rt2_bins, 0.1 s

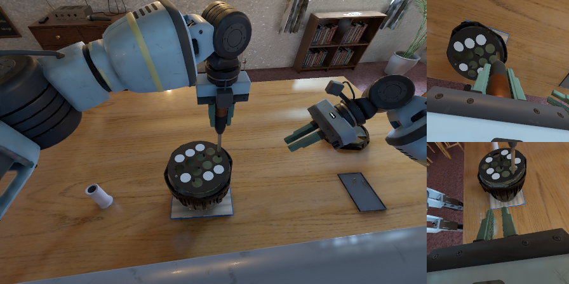R 427 -248 272, 0 77 -63, 100 0 0, 16. L 490 -70 312, 2 0 -100, 0 -100 0, 30. Base. Camera 148 -10 627, 65 -8 -75, -12 -99 0

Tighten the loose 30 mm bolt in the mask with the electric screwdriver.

0 128 128 128 128 128 128 218 128 128 127 128 128 128 253 128 128 128
